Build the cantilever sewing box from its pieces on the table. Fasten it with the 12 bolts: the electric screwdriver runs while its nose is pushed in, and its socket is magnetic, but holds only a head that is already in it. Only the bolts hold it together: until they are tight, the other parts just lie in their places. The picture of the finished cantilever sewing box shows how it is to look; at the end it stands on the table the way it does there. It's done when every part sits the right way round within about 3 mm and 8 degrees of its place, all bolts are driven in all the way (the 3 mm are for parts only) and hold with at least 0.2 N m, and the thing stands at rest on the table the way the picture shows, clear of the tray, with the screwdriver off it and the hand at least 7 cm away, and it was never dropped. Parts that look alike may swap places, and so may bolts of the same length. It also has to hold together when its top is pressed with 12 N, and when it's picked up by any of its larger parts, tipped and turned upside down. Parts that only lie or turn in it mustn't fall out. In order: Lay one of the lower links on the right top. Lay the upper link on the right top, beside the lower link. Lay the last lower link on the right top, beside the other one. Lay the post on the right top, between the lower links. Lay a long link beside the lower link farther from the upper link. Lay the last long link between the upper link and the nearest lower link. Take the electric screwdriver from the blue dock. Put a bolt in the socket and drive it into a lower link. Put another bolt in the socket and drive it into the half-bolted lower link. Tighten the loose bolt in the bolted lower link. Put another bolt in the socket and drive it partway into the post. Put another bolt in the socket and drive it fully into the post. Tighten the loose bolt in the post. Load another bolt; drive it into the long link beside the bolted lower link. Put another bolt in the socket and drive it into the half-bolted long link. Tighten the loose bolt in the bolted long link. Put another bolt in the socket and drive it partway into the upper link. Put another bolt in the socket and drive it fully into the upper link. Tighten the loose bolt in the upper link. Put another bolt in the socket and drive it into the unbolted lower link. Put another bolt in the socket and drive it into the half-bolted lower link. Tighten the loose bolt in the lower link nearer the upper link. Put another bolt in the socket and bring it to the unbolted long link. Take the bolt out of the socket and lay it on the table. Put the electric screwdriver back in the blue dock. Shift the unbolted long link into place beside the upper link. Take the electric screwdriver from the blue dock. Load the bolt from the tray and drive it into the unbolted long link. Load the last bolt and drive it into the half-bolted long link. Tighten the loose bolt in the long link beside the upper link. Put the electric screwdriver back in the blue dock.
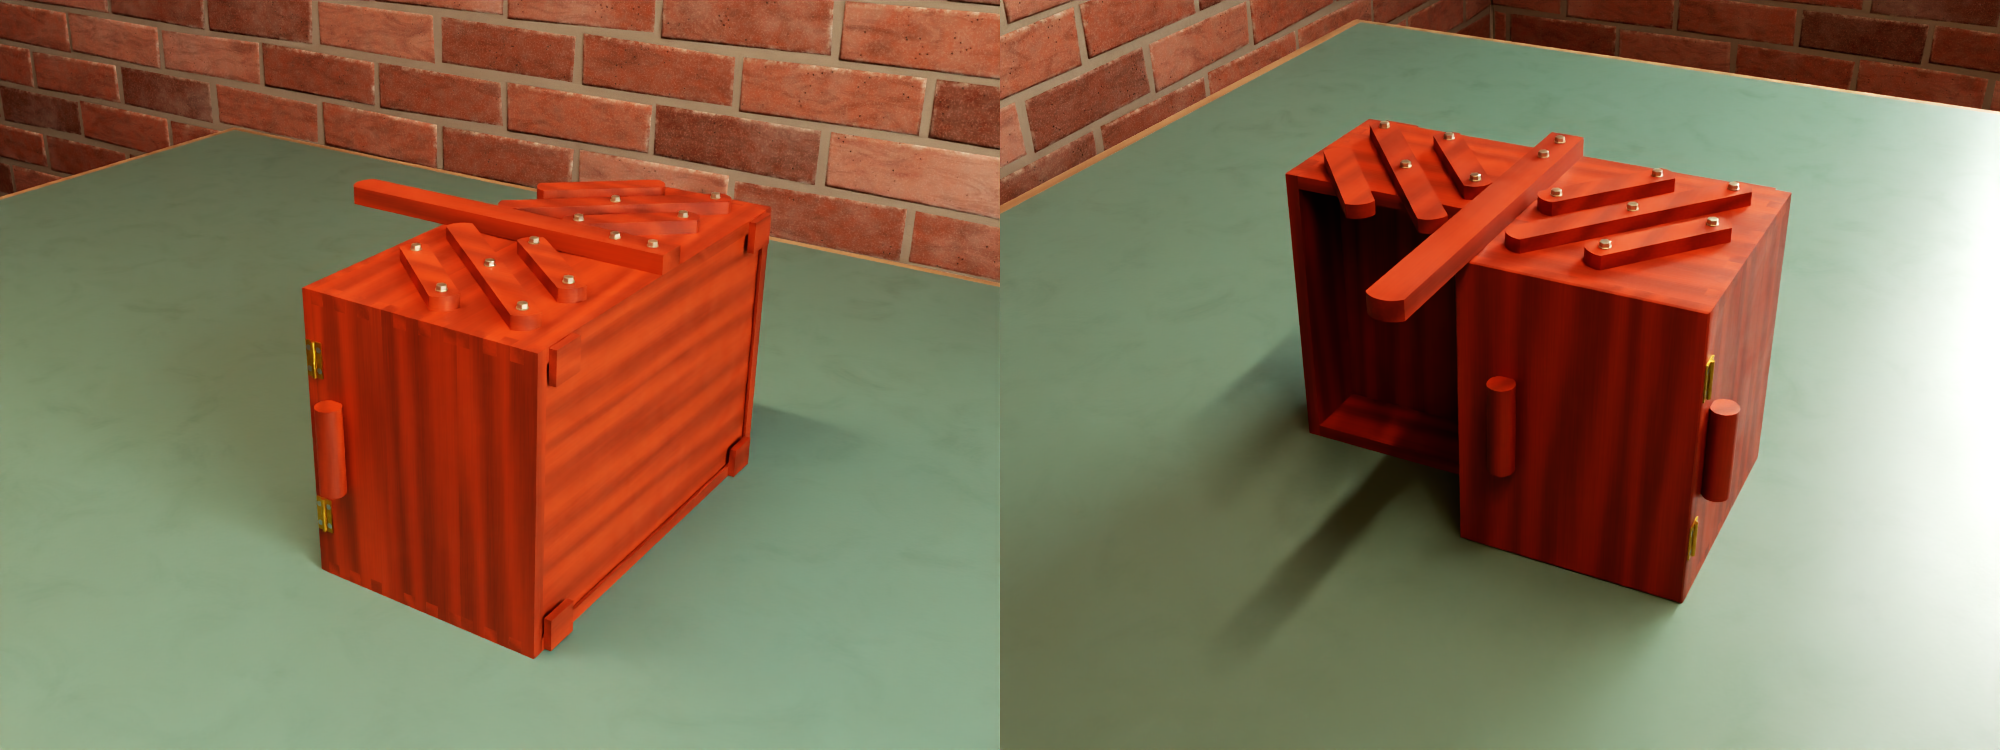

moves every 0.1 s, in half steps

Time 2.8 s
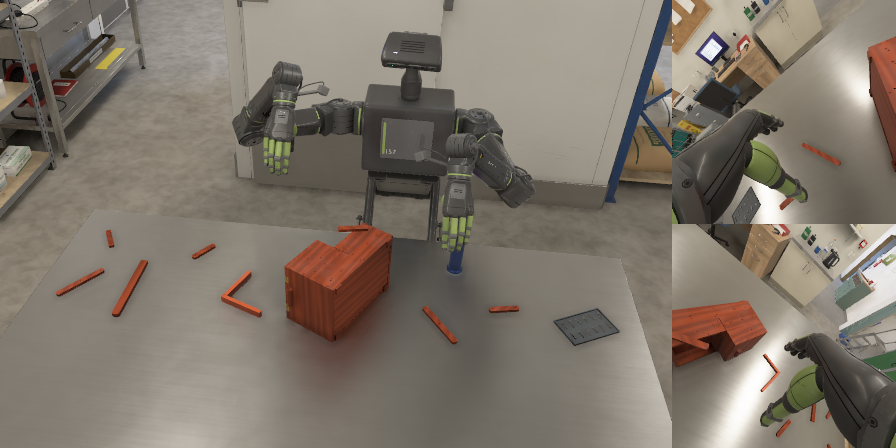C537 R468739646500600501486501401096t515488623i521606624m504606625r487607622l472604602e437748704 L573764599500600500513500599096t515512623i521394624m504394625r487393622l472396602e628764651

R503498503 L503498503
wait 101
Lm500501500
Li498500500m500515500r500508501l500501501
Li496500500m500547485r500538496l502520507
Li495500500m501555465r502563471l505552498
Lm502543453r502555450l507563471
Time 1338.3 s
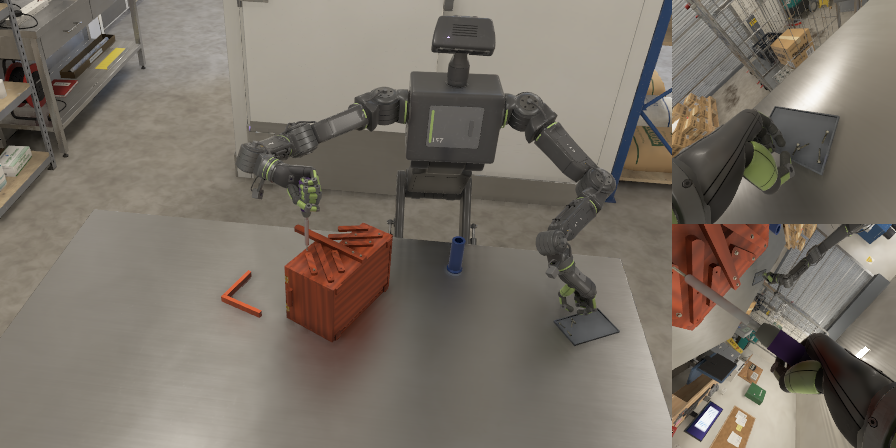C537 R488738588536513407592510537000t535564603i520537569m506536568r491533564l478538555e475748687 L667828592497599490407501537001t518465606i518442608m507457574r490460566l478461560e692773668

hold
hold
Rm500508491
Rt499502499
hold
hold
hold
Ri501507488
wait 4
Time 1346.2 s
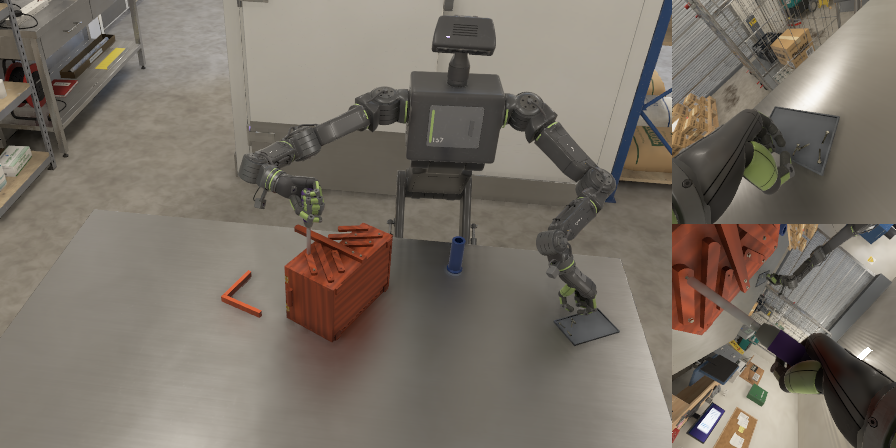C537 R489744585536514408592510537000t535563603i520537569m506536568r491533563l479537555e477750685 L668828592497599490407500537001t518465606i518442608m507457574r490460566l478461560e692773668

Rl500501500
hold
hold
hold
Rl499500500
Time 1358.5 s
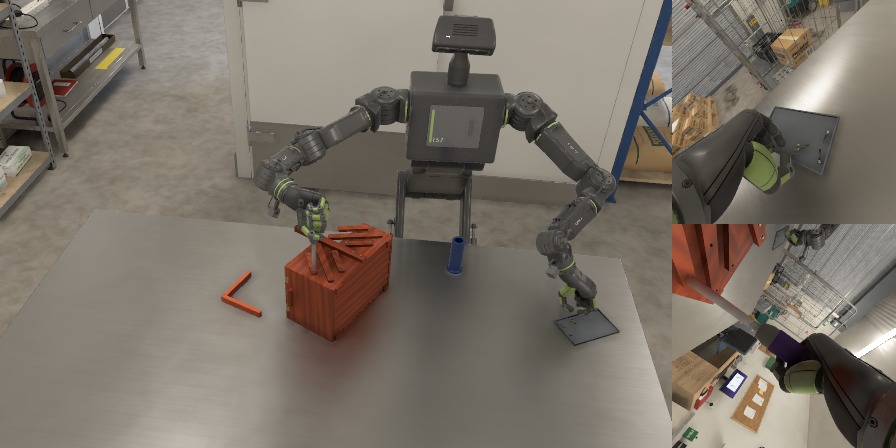C537 R489744569510513401599510512000t535563603i520537569m506536568r491533563l478538554e481751681 L668828592497599490407500537001t518465606i518442608m507457574r490460566l478461560e692772668

hold
hold
hold
Rm500508491l500500501
R501510502
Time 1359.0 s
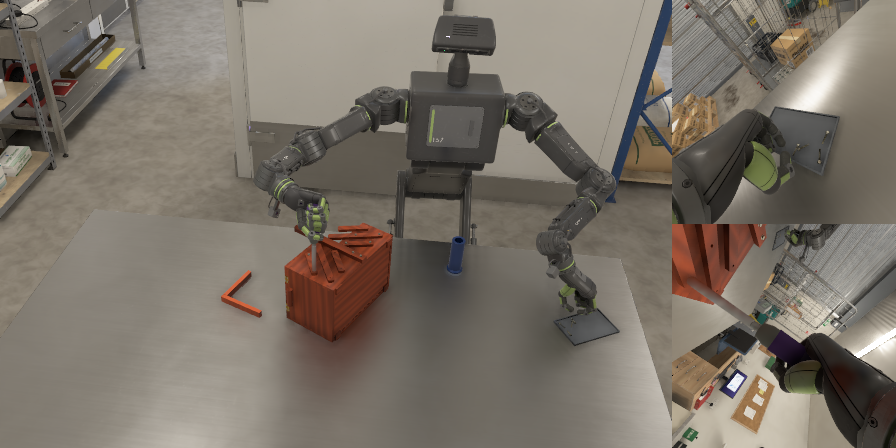C537 R489744569510513401599510512000t535563603i520537569m506536568r491533563l478538554e481751681 L668828592497599490407500537001t518465606i518442608m507457574r490460566l478461560e692772668

Rr500511489
hold
hold
hold
hold
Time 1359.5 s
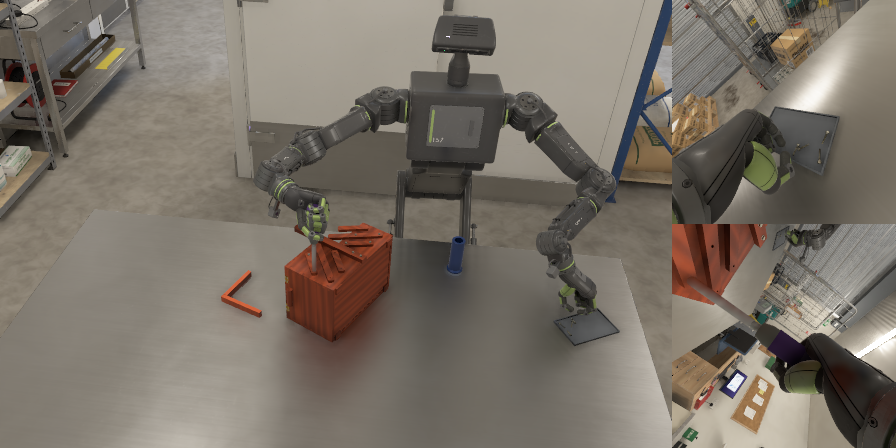C537 R489745569510513401599510512000t535563603i520537569m505536568r491533564l478538555e481751681 L668828592497599490407500537001t518465606i518442608m507457574r490460566l478461560e692772668

hold
R500510503
R500510500500502500500r499510489
R500510500i501507488
hold
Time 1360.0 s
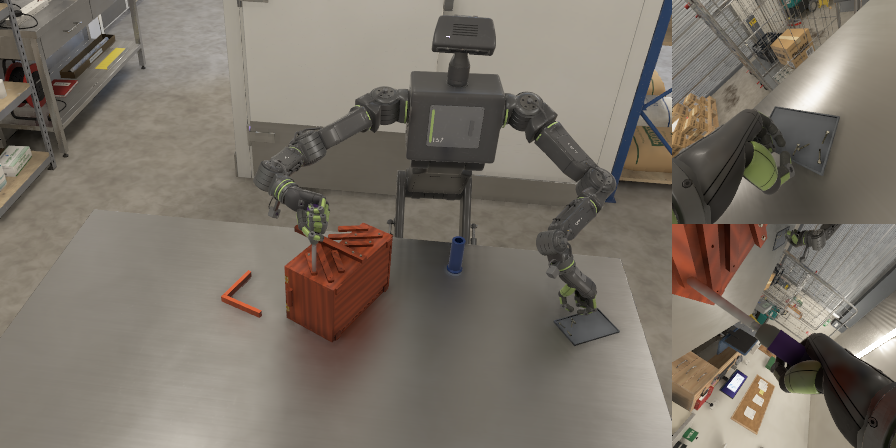C537 R489745569510513401599510512000t535563603i520537569m505536568r491533564l478538555e481751681 L668828592497599490407500537001t518465606i518442608m507457574r490460566l478461560e692772668

hold
Rl500500499
R500510503
Rr499510488
hold
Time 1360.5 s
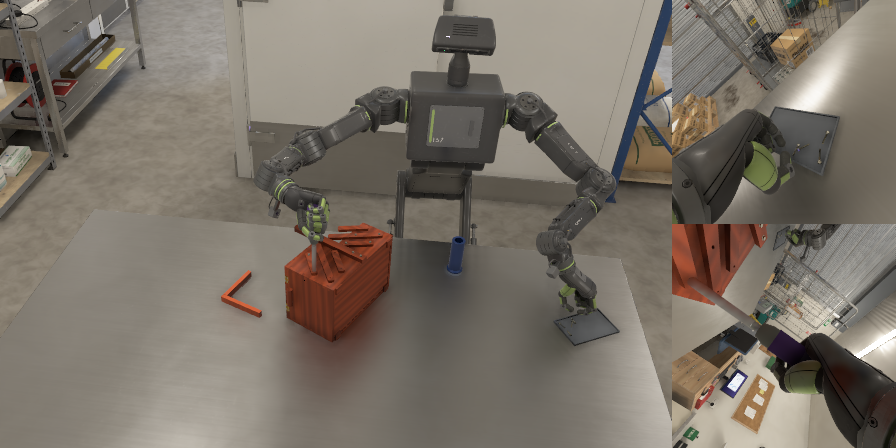C537 R489745569510513401599510511000t535563603i520537569m505536568r491533564l478538554e480751681 L668828592497599490407500537001t518465606i518442608m507457574r490460566l478461560e692772668

hold
hold
hold
hold
Rl501500501
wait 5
Ri502507488
hold
R500508503r500510489
R500504503
R500500503
R500498503l499500499
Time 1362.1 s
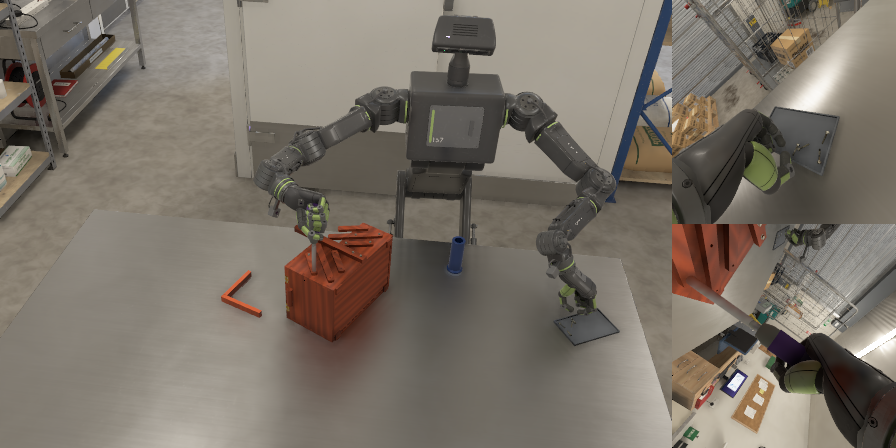C537 R489744569510513401599510511000t535563603i520537569m505536568r491533563l479537555e480751681 L668828592497599490407500537001t518465606i518442608m507457574r490460566l478461560e692772668

R501496504
R501490504
R499484506
R498472520
R495462538
